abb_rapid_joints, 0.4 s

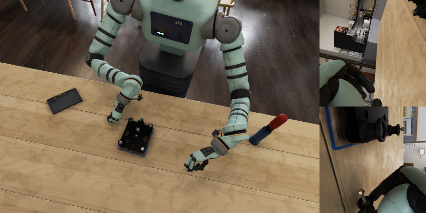R joints 45 29 -51 110 40 -130 79, 503 -147 782, 13 -59 -80, 98 21 0, 5, tips 13 26 105, 13 49 106, 6 38 53. L joints 36 36 0 93 79 -66 -37, 638 266 883, 58 -2 -81, -46 82 -35, 5, tips 14 -27 90, 15 -53 91, 5 -36 62. Torso joints 191. Base. Camera 846 158 1554, -53 -12 -84, -32 94 7
T_ROB_R: MoveAbsJ [45.2,28.5,-51.3,109.8,40.0,-129.6,78.7], vmax, fine, tool0;
T_ROB_R: g_MoveTo 5.4;
T_ROB_R: Set_thumb [13.1,25.6,104.6];
T_ROB_R: Set_index [13.2,49.1,105.6];
T_ROB_R: Set_middle [5.5,38.1,52.8];
T_ROB_L: MoveAbsJ [35.8,36.3,0.3,93.5,78.8,-65.8,-36.6], vmax, fine, tool0;
T_ROB_L: g_MoveTo 5.0;
T_ROB_L: Set_thumb [14.3,-27.0,90.0];
T_ROB_L: Set_index [14.8,-52.7,91.4];
T_ROB_L: Set_middle [5.5,-36.4,62.3];
Set_torso [191.2];
Set_base [0.0,0.0,0.0];

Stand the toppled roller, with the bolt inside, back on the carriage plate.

T_ROB_R: MoveAbsJ [45.6,25.8,-44.5,114.1,46.2,-139.9,78.3], vmax, fine, tool0;
T_ROB_R: g_MoveTo 0.0;
T_ROB_R: Set_thumb [13.9,35.7,101.5];
T_ROB_R: Set_index [14.4,39.6,102.5];
T_ROB_R: Set_middle [5.5,38.1,52.6];
T_ROB_L: MoveAbsJ [35.9,36.3,0.2,93.4,78.8,-66.0,-36.4], vmax, fine, tool0;
T_ROB_L: Set_thumb [14.3,-26.8,90.0];
T_ROB_L: Set_index [14.3,-52.7,91.3];
T_ROB_L: Set_middle [4.7,-36.4,61.9];
Set_base [0.0,-0.1,0.0];
